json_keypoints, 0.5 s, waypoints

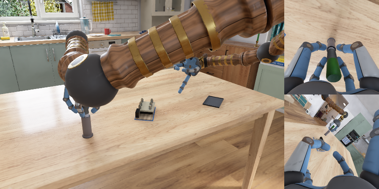R 713 -282 193, 0 100 0, 100 0 0, 19, tips 0 -19 162, 146 0 157, 0 20 163, -146 0 158. L 752 342 132, 0 1 -100, -71 71 1, 52, tips 0 35 179, 36 0 178, 0 -36 179, -35 0 179. Base. Camera 19 726 524, 66 -65 -38, -70 -71 0
{"right": {"points": [713.7, -401.7, 193.6, 693.7, -281.8, 193.2, 733.1, -281.7, 193.2], "thumb": [0.0, -19.4, 162.4], "index": [145.9, -0.1, 157.3], "middle": [0.2, 19.5, 162.9], "ring": [-146.0, -0.1, 157.6]}, "left": {"points": [752.2, 341.5, 251.9, 726.6, 367.5, 132.1, 777.3, 316.9, 131.7], "thumb": [0.0, 35.5, 178.7], "index": [36.1, -0.3, 178.5], "middle": [-0.3, -35.8, 178.9], "ring": [-35.4, 0.3, 178.5]}, "base": [0.0, 0.0, 0.000]}

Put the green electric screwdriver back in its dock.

{"right": {"points": [713.8, -401.7, 193.6, 693.7, -281.8, 193.2, 733.3, -281.7, 193.3], "thumb": [0.0, -19.5, 162.4], "index": [145.8, -0.1, 157.4], "middle": [0.2, 19.9, 162.3], "ring": [-145.5, -0.2, 157.7]}, "left": {"points": [753.9, 338.7, 342.4, 727.8, 364.8, 222.6, 778.9, 313.8, 222.1], "thumb": [0.0, 35.8, 178.8], "index": [36.0, -0.3, 178.5], "middle": [-0.4, -35.7, 178.9], "ring": [-35.6, 0.2, 178.5]}, "base": [-0.1, 0.0, 0.000]}
